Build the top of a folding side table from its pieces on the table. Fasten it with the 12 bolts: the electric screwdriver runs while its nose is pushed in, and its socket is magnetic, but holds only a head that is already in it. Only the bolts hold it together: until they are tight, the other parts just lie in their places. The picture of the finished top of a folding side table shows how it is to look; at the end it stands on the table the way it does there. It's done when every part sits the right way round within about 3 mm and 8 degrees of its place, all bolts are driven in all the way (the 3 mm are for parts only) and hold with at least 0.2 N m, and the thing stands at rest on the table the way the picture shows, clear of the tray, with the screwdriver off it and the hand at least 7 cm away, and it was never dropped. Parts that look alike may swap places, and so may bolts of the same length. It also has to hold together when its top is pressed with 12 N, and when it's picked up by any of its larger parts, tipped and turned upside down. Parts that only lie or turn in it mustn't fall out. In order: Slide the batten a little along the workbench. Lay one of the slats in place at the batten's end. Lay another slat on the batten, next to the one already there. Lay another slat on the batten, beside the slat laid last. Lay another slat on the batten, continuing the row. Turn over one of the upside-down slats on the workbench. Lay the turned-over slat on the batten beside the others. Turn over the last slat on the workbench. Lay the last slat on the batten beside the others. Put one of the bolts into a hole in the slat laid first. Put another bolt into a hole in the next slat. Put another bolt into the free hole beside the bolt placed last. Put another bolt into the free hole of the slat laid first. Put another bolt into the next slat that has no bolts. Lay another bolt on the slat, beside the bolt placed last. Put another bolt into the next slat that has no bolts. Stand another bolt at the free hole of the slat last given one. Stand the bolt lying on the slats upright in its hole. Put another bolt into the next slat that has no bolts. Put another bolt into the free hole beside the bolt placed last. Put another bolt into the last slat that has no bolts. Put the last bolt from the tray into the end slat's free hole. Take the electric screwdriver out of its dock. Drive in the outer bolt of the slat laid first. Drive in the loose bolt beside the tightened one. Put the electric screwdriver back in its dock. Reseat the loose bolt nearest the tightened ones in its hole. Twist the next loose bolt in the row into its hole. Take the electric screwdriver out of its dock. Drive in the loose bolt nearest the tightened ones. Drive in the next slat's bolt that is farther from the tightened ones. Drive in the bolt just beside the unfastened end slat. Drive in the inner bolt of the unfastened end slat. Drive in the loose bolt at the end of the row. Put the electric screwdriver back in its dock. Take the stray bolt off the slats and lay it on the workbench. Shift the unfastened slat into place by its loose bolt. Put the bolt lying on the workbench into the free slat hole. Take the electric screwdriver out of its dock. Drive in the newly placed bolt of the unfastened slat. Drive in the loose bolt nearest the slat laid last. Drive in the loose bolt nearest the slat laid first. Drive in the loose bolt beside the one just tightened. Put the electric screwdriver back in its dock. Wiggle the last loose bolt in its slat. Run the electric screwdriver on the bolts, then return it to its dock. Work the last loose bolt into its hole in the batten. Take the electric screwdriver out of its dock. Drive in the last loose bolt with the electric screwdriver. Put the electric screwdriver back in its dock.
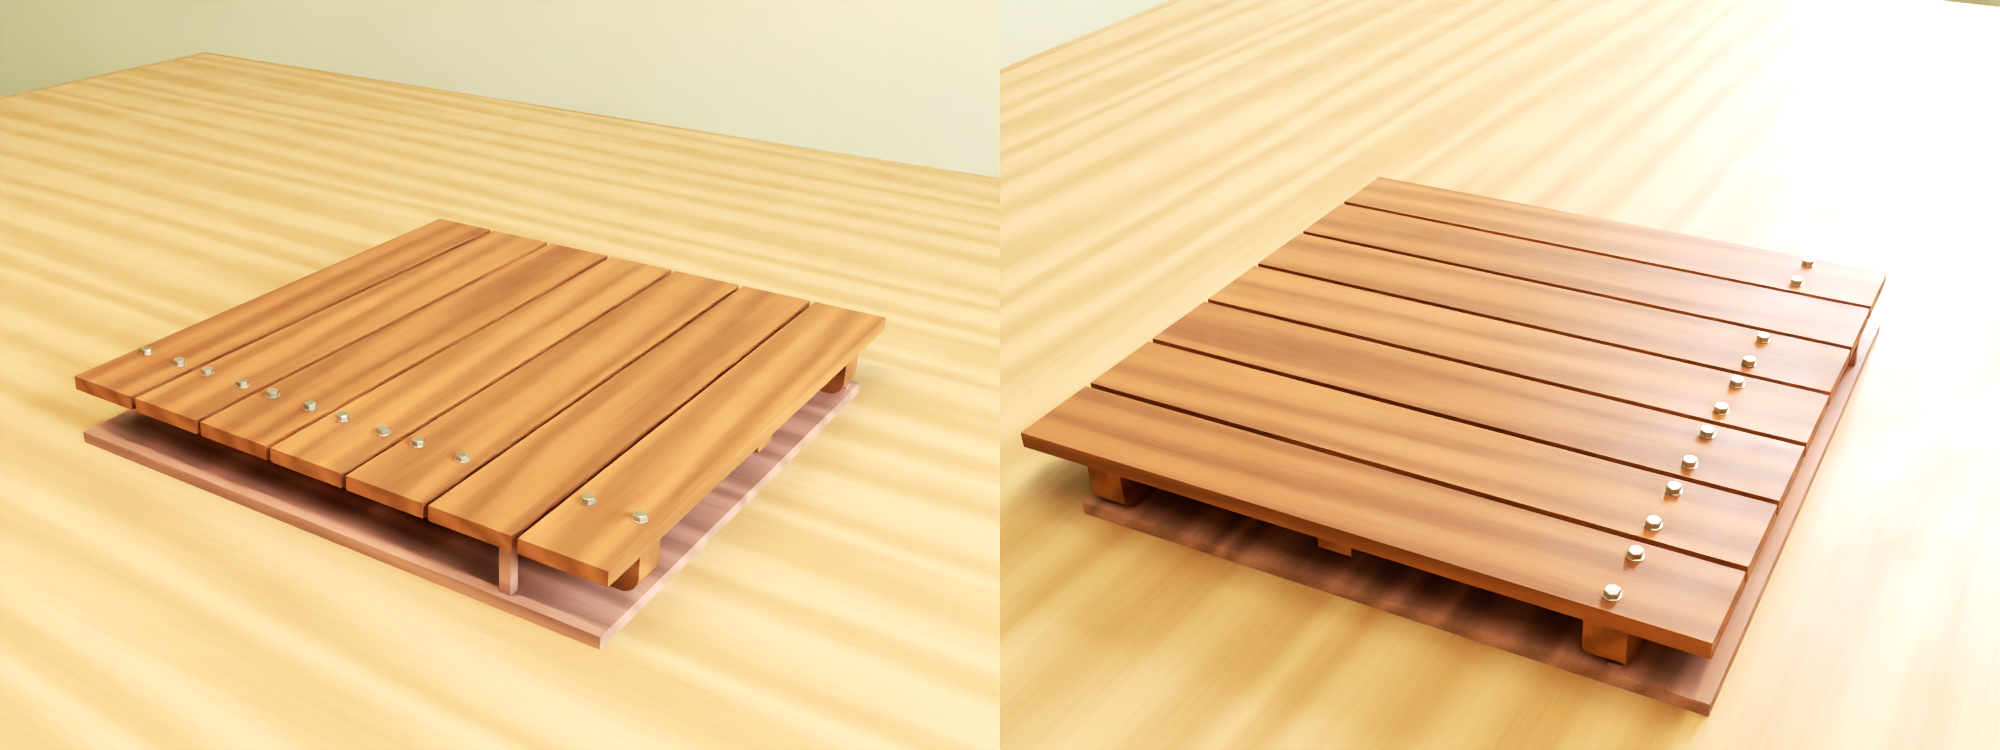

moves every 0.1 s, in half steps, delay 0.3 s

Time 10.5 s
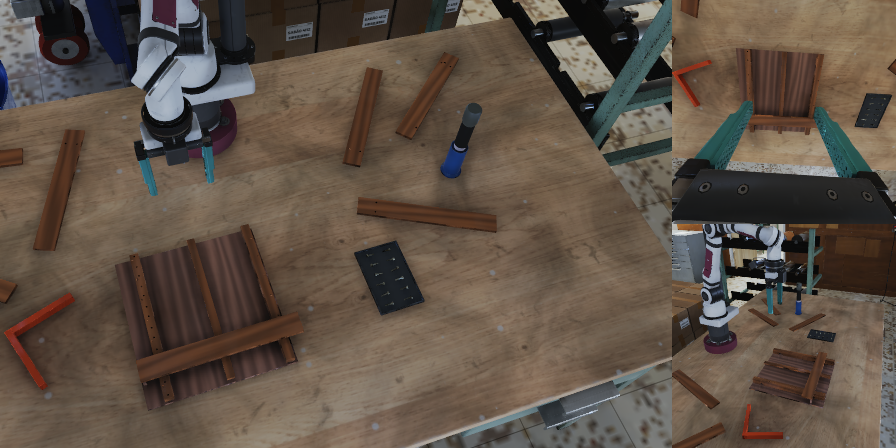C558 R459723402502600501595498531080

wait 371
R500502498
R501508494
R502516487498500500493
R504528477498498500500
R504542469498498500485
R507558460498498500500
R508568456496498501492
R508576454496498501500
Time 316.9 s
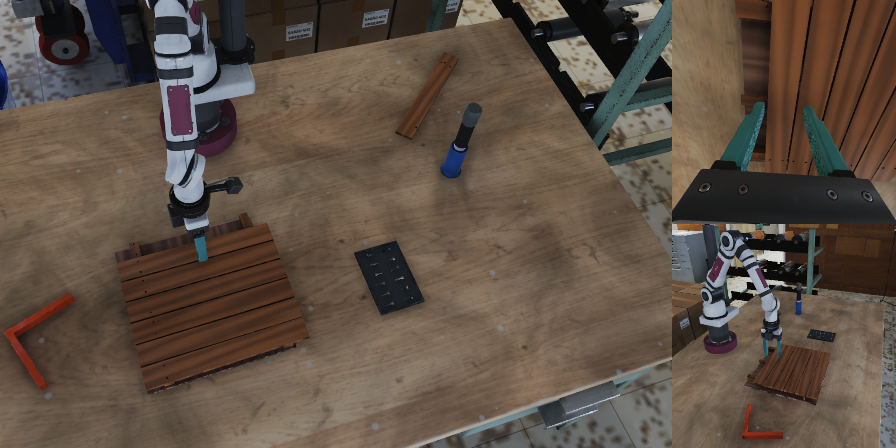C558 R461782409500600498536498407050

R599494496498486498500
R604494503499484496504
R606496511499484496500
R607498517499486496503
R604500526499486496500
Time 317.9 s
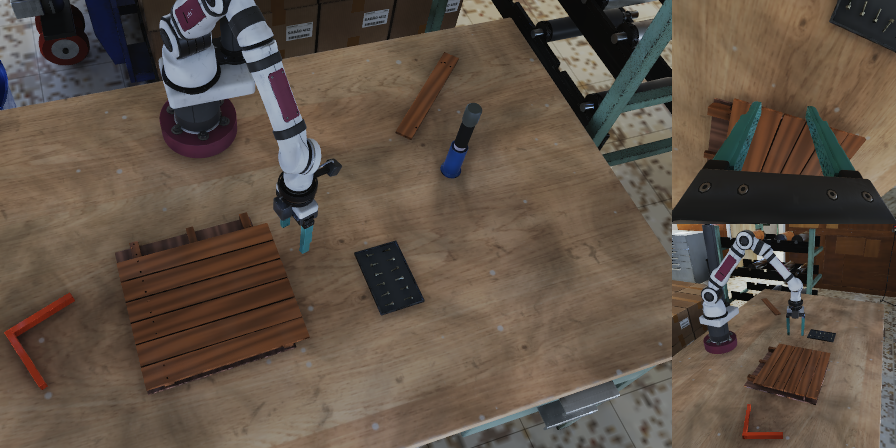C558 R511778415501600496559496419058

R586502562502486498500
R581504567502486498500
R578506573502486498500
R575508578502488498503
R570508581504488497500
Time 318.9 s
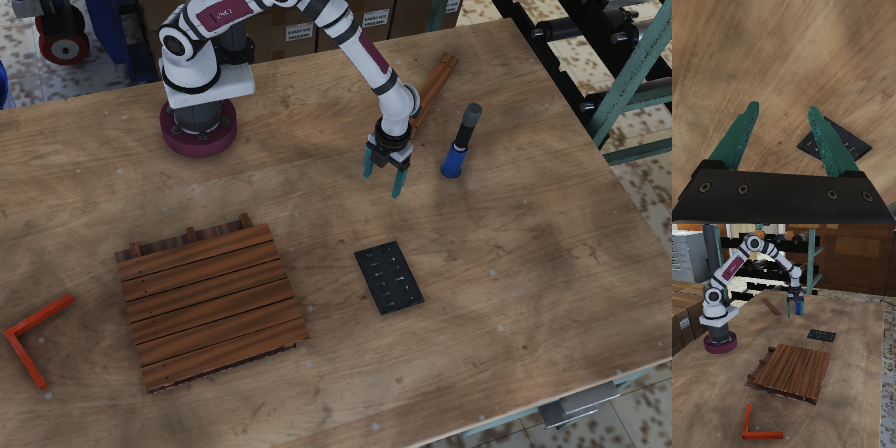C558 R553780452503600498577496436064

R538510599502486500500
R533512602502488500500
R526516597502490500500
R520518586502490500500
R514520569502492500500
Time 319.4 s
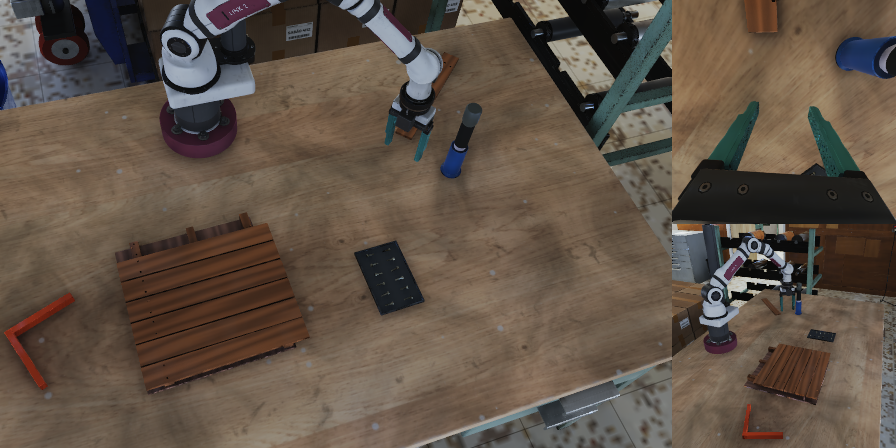C558 R565783478502600498584497446064

R509520551502494500500
R504516534504496499500
R501512518
R499510506
R500506502500500500500
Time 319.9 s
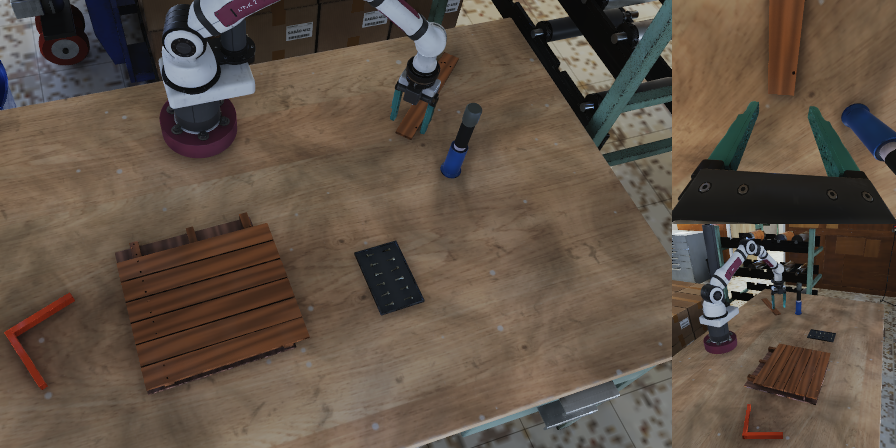C558 R569787497501600499588498452064

hold
hold
hold
hold
hold
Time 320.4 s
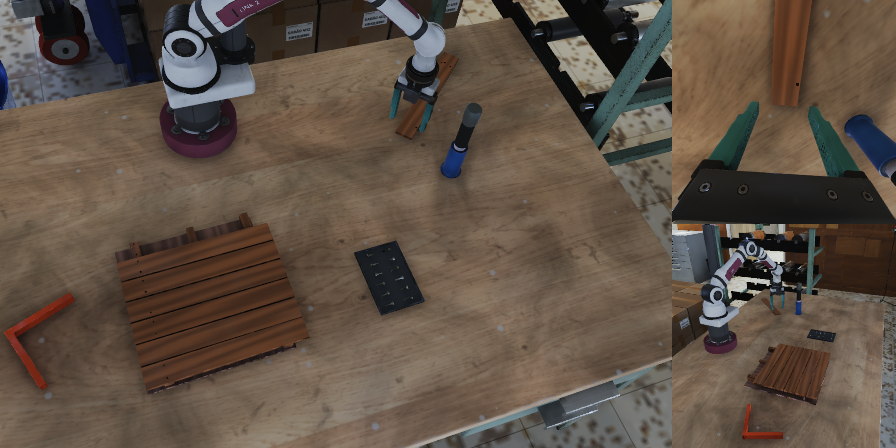C558 R569789498502600500588498453064

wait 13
R500500500500500500494
R500506500
R500514502500498500488
R502524502
R502534502
R502534502
R500526502
R500518500
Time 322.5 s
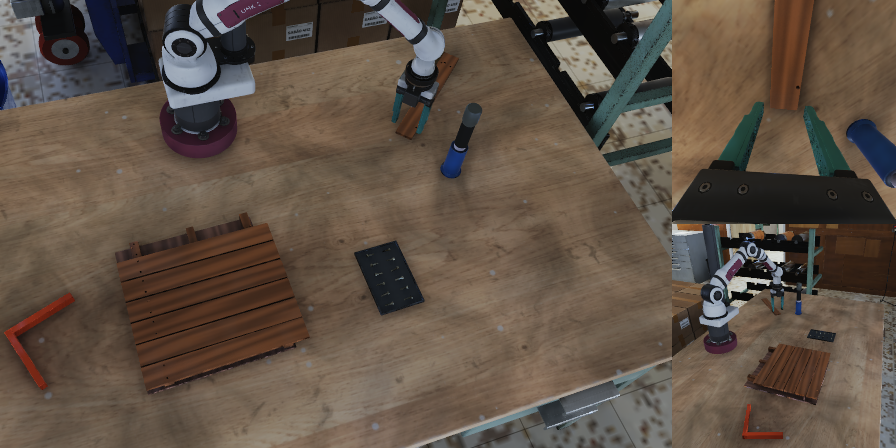C558 R569794498501600500589499454052

R500512500500500500503
R500506500
R500502500500500500496
hold
hold
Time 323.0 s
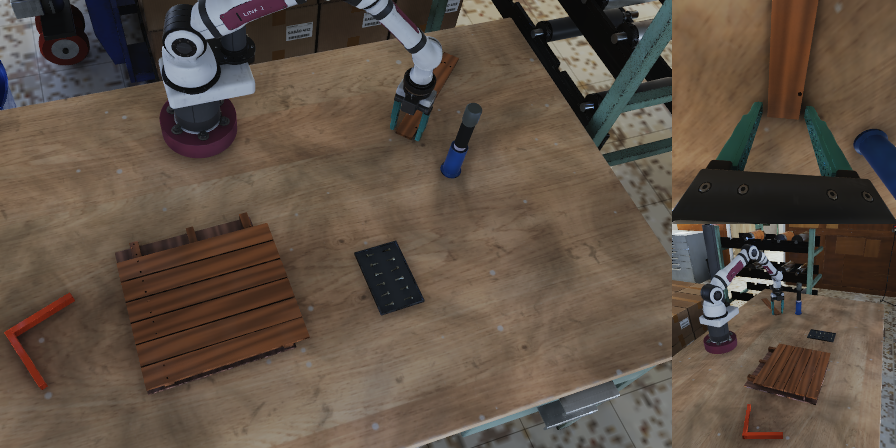C558 R569799498501600500589499453055

hold
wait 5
R500500500500500500494
hold
R500500500500500500494
R500500500500500500494
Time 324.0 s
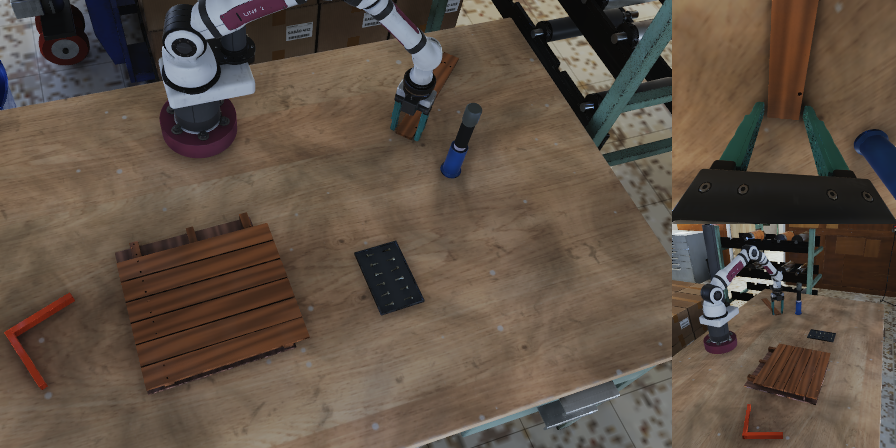C558 R569799498501600500589499454049

R500500500500500500494
hold
hold
R500500500500500500494
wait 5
R500498500500500500507
R500490500504500497500
R500480498509500496500
R497462494517500493500
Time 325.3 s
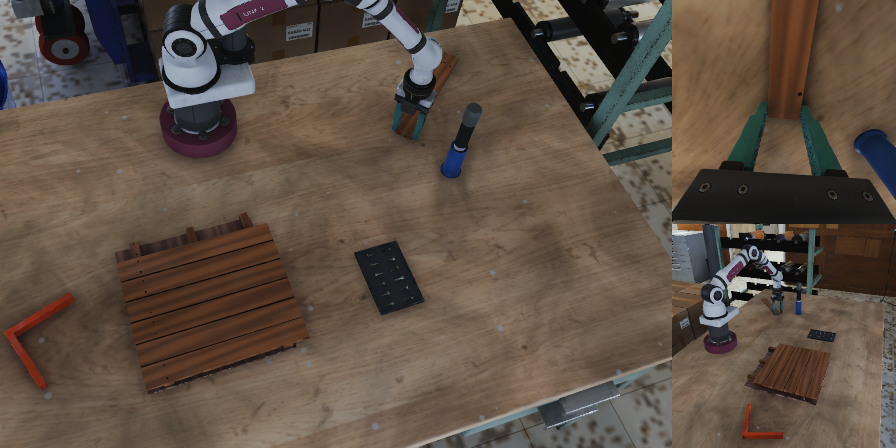C558 R569799498501600500589499454041

R494444491525500489500
R492428487530500486500
R491416485534500484500
R491410485536500483500
R491408483536500483500
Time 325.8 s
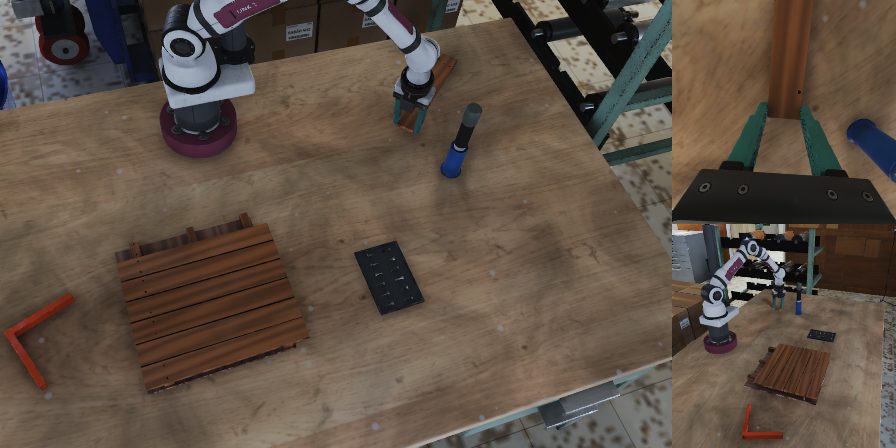C558 R568787497510598517589499454041

R493408481533500482500
R493408481532500484500
R491408481530500486500
R491408481530500484500
R491408481528500485500
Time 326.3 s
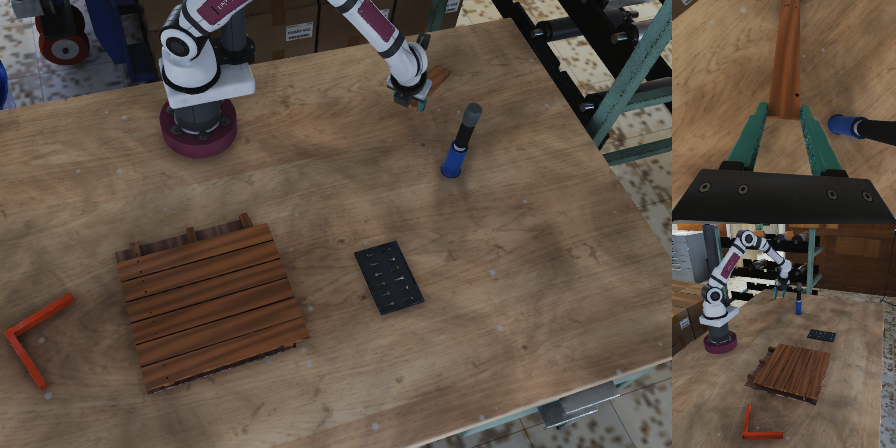C558 R566762492525585546588499453041

R490406479522500488500
R491408481511498496500
R491412485498496502500
R485422486482496511500
R481434483467498520500
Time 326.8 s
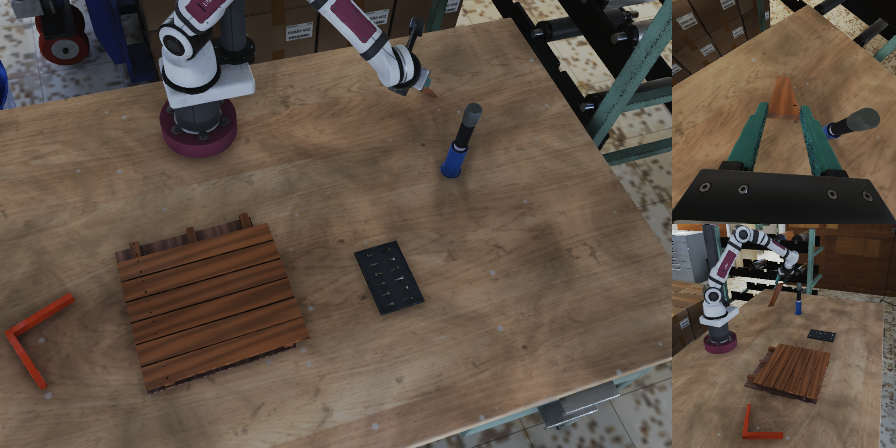C558 R564737487533571562588499453041

R473448476458500524500
R464458470452502525500
R457468463450502525500
R450476458450502527500
R445482457450500527500
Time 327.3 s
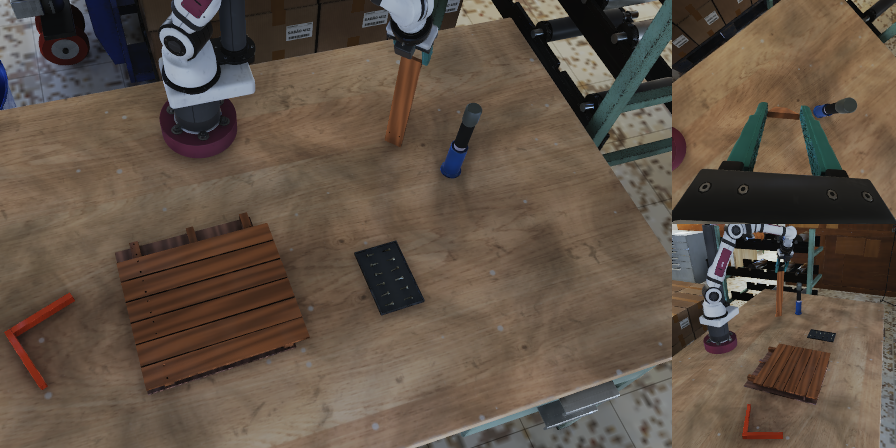C558 R557720481519591537589500454041

R448484461450500527500
R461490475456502524500
R476502490465502519500
R494522513476500513500
R512540532487500506500
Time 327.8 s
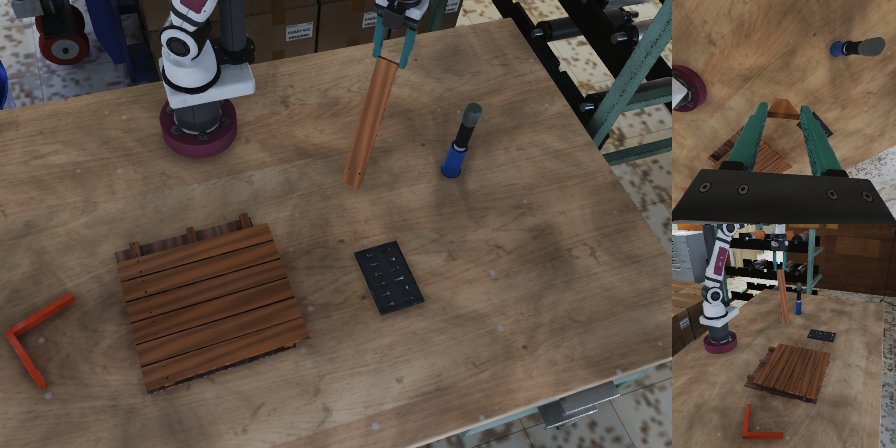C558 R544715471498600494589499454042

R523550549494500503500
R531554559
R534552565
R537548569
R539546570
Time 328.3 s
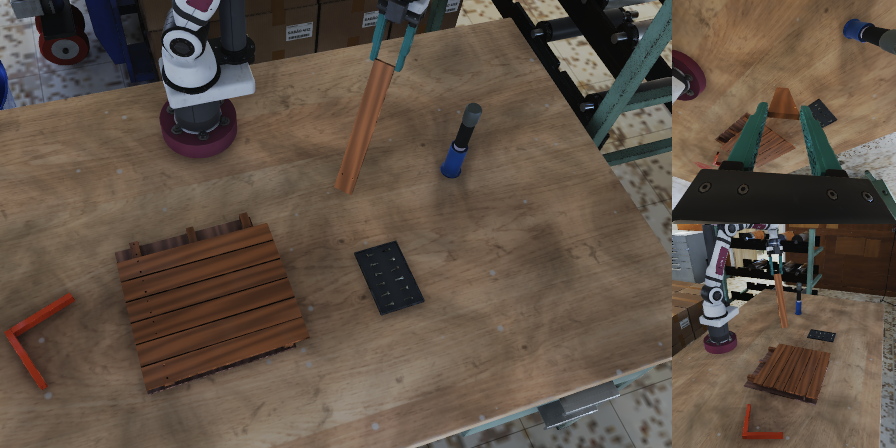C558 R547726480491598481589499454042

R539548570
R500500500500500500500
hold
hold
hold
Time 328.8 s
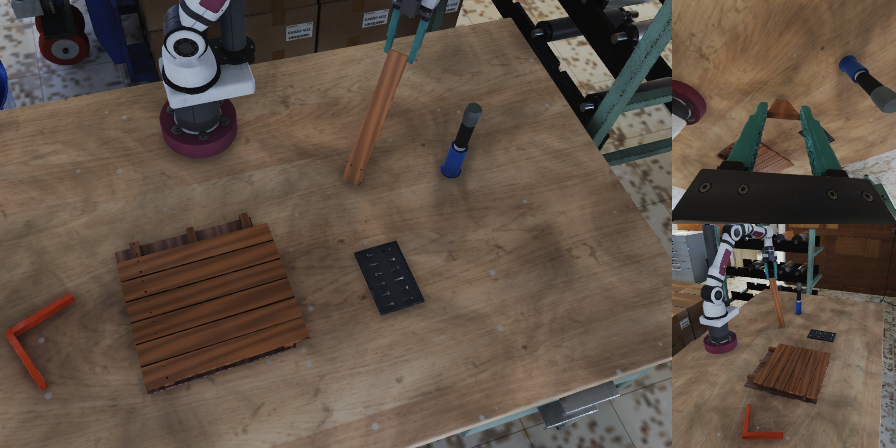C558 R554734494491598480589499454041

hold
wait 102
R502500502
R506506509
R512512520
R521522535502500498500
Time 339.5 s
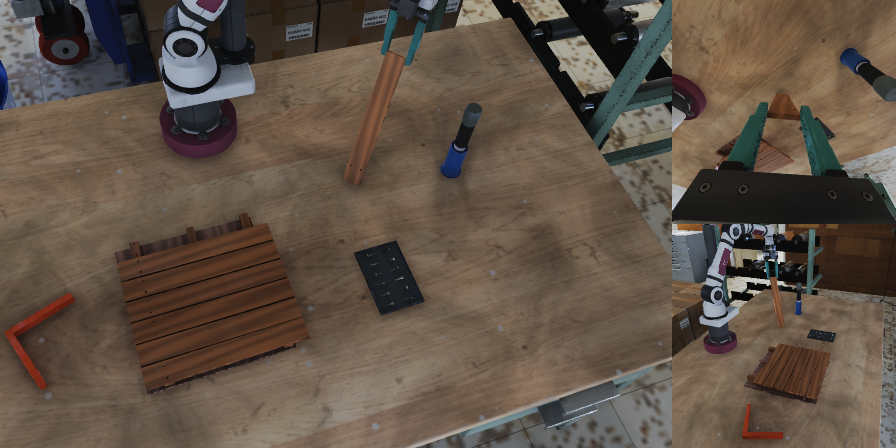C558 R553733492491598481589499454041

R527532548
R531542557
R534550563
R536554563502500498500
R535558561
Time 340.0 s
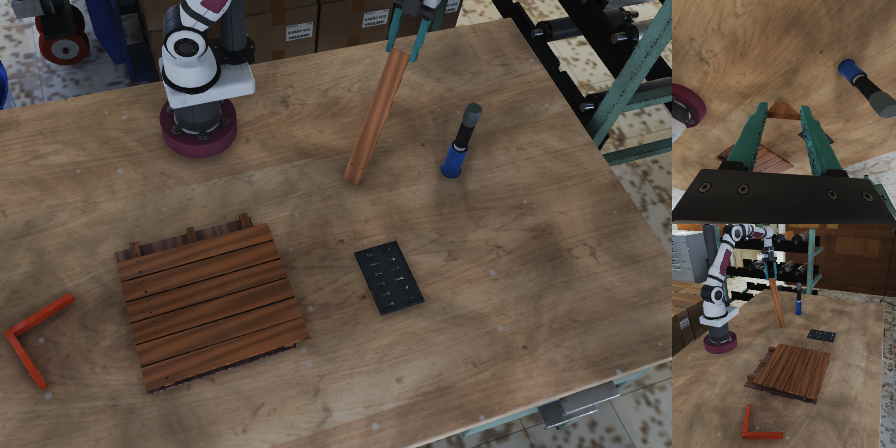C558 R558738500491598481589499454042

R533562557
R530564554
R528568552
R525572548
R524576544
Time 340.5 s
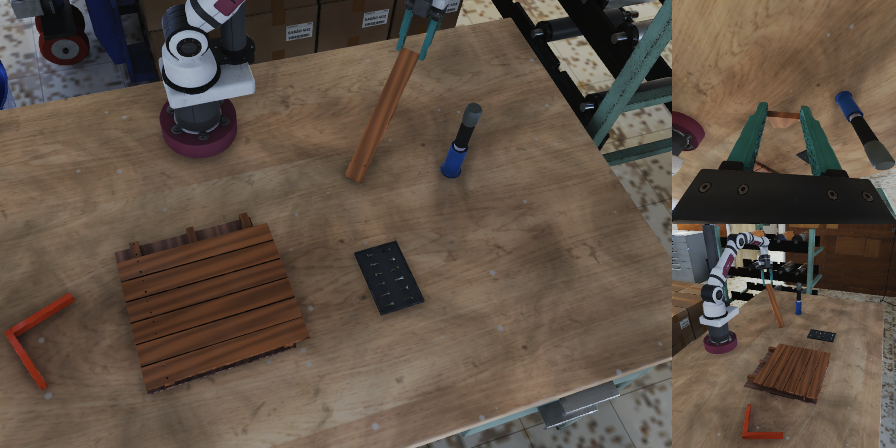C558 R566754516491598480589499453041

R524578540
R521580535
R517580527
R512576522
R509570517
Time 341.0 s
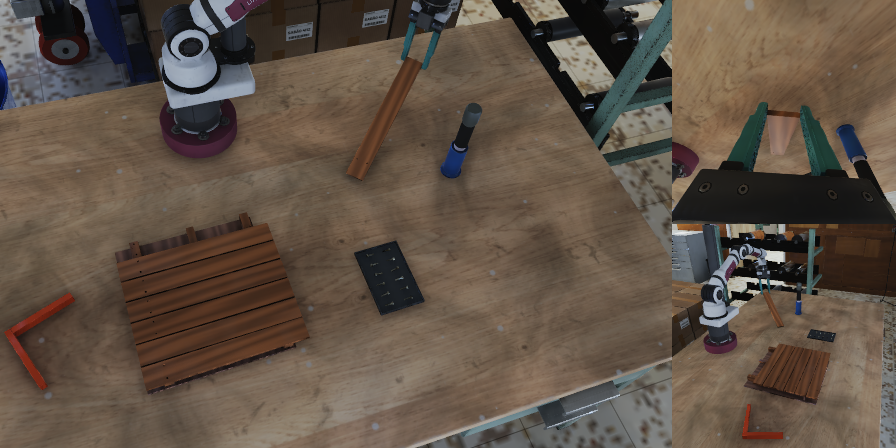C558 R572774528491598480588499453042

R508558511
R505548507
R503538506
R503528504
R500520502
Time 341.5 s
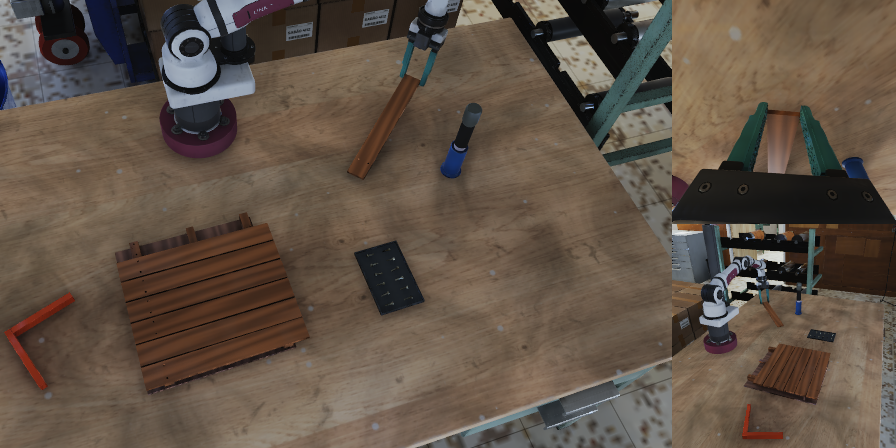C558 R575792533491598481588499453042

R500512502
hold
hold
hold
hold
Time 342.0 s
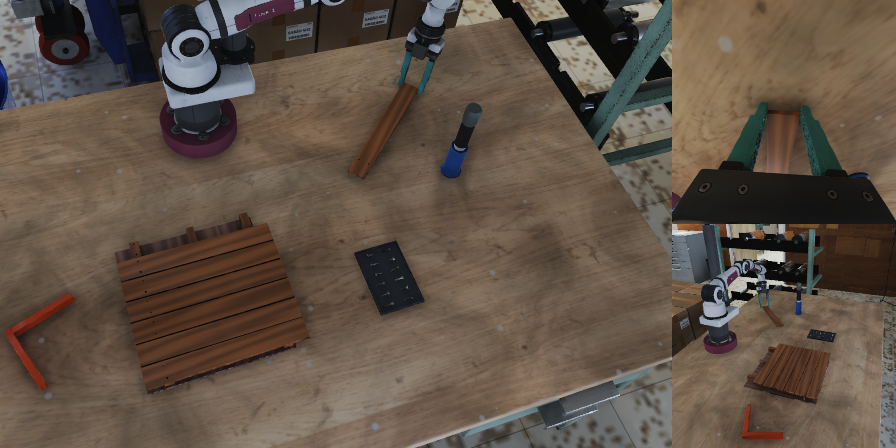C558 R575798534492598481589499454041

hold
R500500500500500500517
hold
hold
hold
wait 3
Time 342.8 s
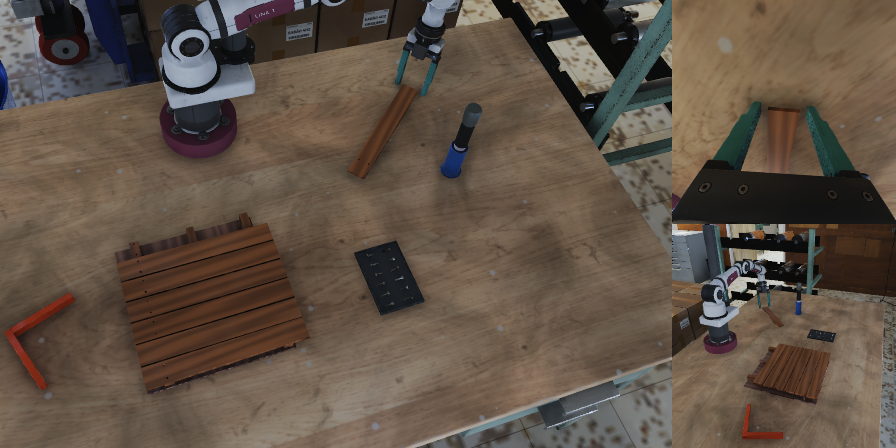C558 R575798534492598481589499453058

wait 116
R500496500
R502492500
R502486500
R500478500
R501470496
R502462487502500500504
R502460475504498499500
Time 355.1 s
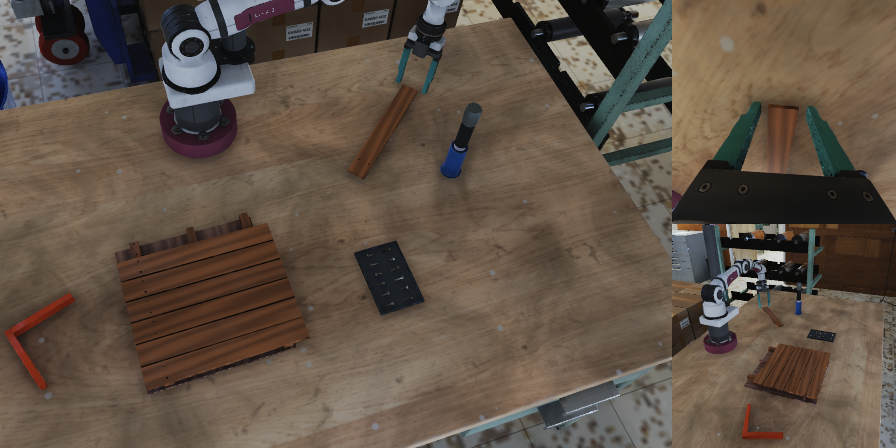C558 R575795534492598481589499454058

R500462465506496497500
R494468454508496497500
R488472443509498496500
R481480438509498496500
R472486436509498496500
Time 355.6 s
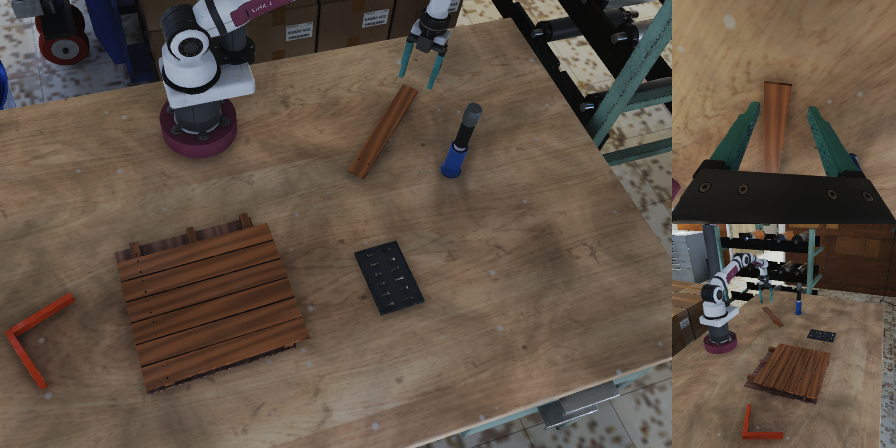C558 R575786526495599486590499455062

R464490437509500496504
R454496439508502497500
R449504444508504497500
R450512450506504497500
R456514461504504499500
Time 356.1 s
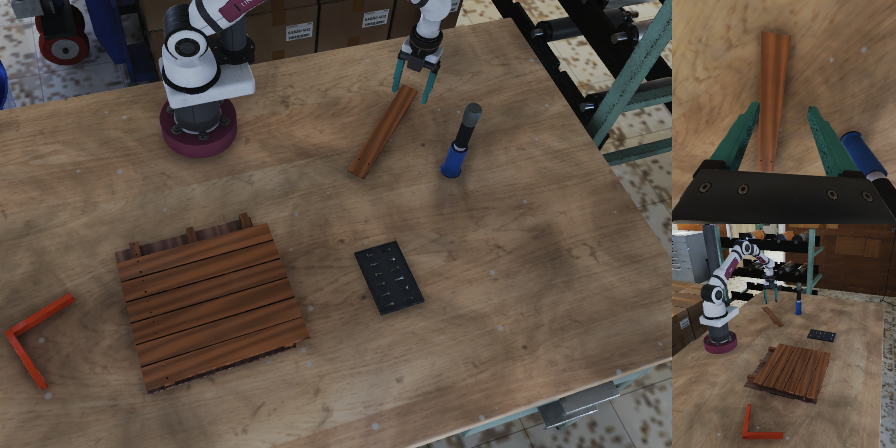C558 R567782509499600495590498456066

R465514474
R477514484502502500500
R490512492500502500503
R497508496
R498504500
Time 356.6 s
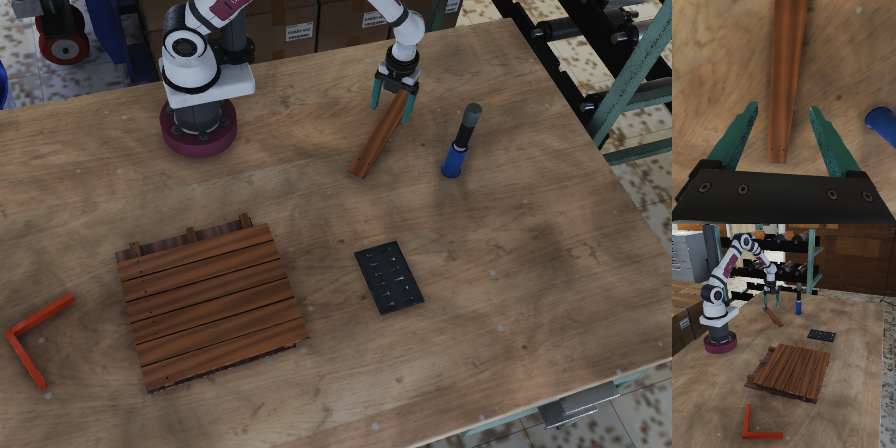C558 R557786500502600500588498453066

hold
R500500500500500500503
R500500500500500500503
R500500500500500500503
R500500500500500500494
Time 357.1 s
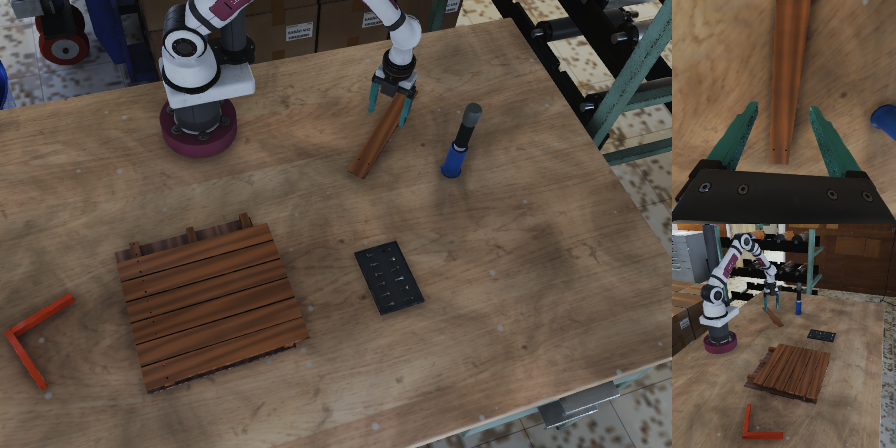C558 R557787499502600499588498452066

hold
hold
hold
hold
hold
hold
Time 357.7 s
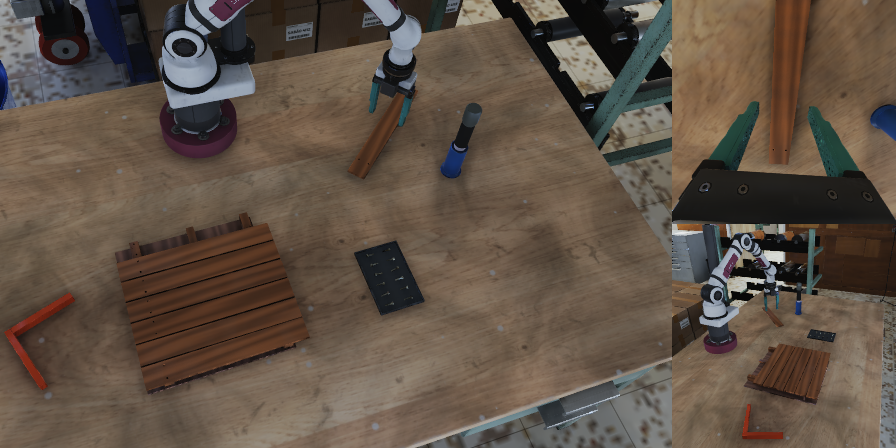C558 R557787499502600499588498452063

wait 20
R500504500500500500496
R502512502
R502524502500498500490
R502536502
R501540504
R500534502
R502524500
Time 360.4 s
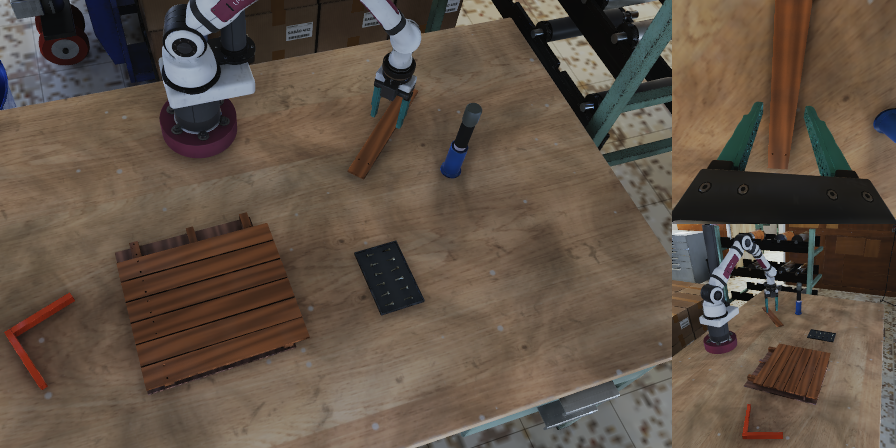C558 R557792500501600499588499453053

R502516500
R500510500
hold
hold
hold
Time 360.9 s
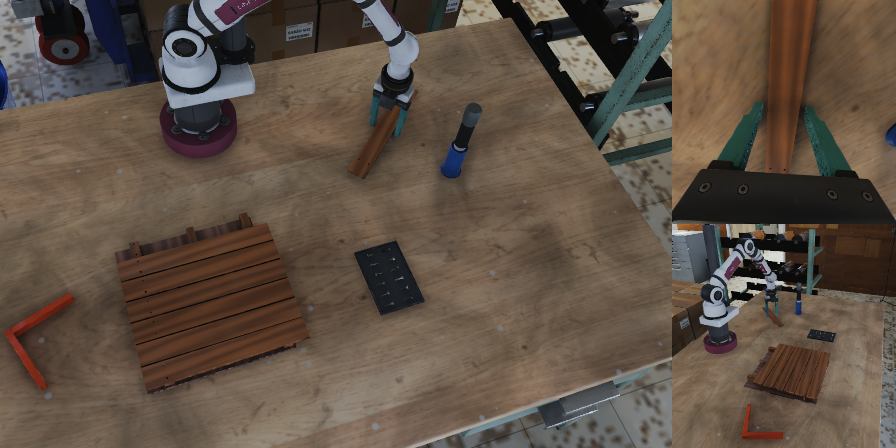C558 R557798500501600499588498453053

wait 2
R500500500502500500493
hold
R500500500500500500500
R500500500500500500493
hold
R500500500500500500493
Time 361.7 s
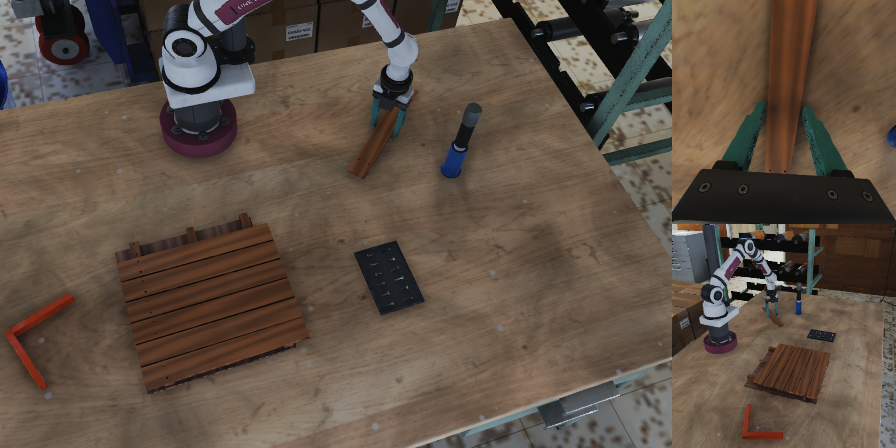C558 R557798500502600500588499453046

hold
hold
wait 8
R500496500
R500490500
R500482500
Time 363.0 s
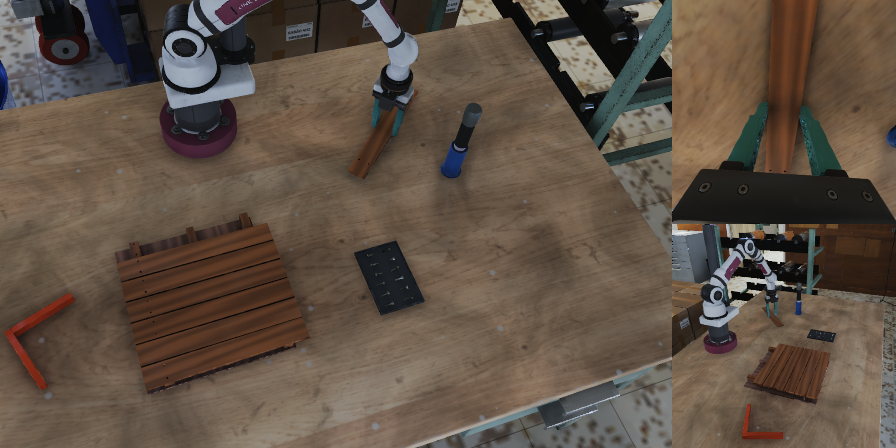C558 R557798500502600500588499453041

R502474500
R502464498
R499458492
R494460481500502502500
R492466465498506502500
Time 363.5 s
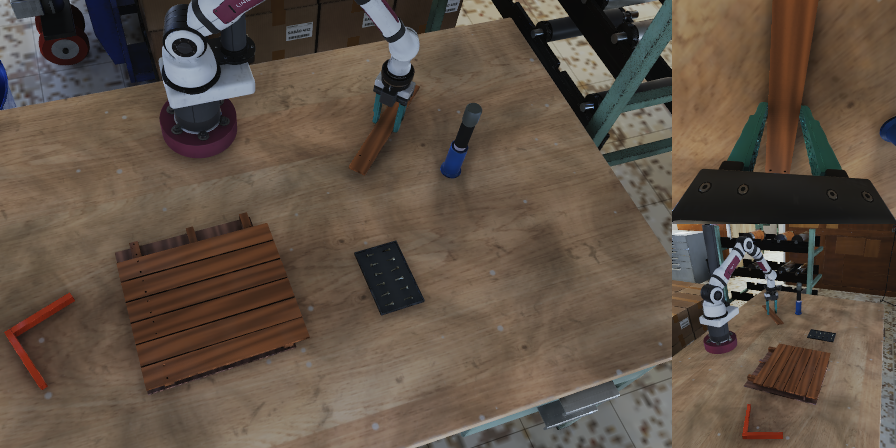C558 R557792500502600500588498453041

R486472446498508500500
R481478428500508500500
R474482413500510500500
R466488404498514502500
R460490402498514502500
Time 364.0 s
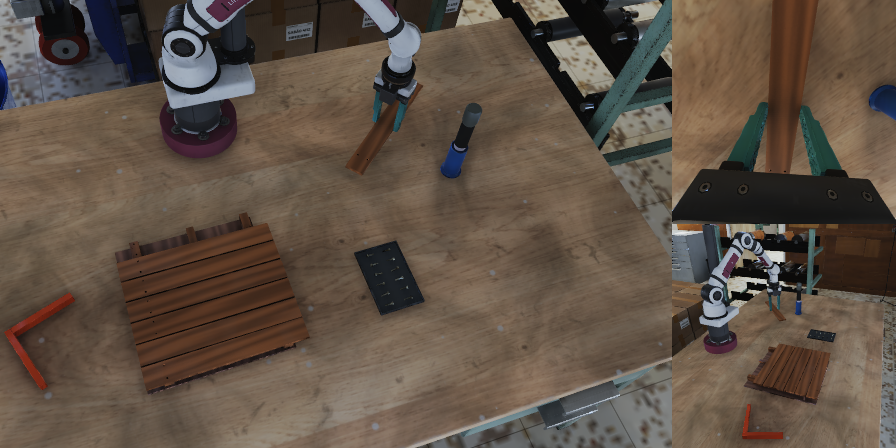C558 R554783486502600501585499448041

R452492405498514502500
R447492408496514501500
R441494411496514501500
R436492414498514502500
R432492419498514502500
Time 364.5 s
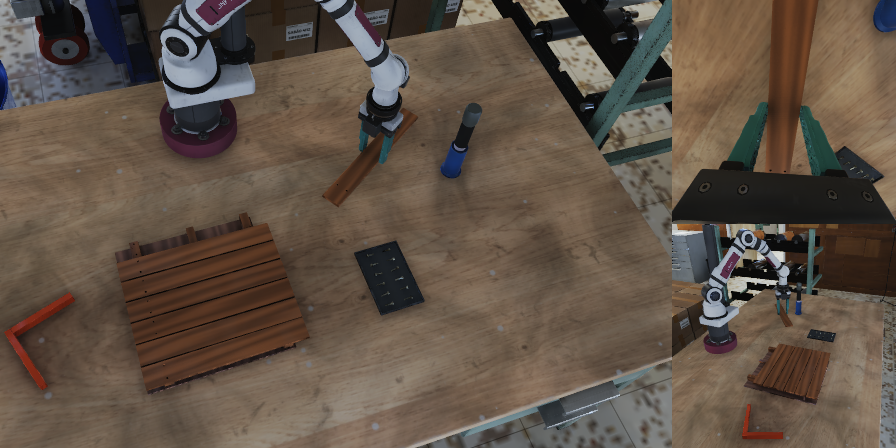C558 R543781463502600500579499438041

R427492422498514502500
R421494425498514502500
R416494430498516502500
R411494437498516502500
R406494444498516502500
